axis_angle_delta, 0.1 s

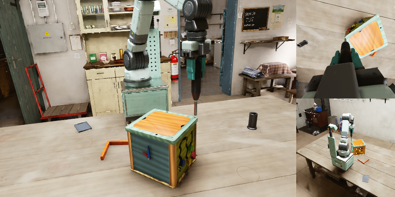R 444 143 367, -2 1 -100, 36 -93 -2, 35. Camera 1130 -139 536, -94 14 -33, 16 98 -6

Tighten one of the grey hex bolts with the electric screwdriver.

position: 0.1 -0.2 -0.4; rotation: -0.75 -0.65 -0.12 0.9; gripper: 2.5
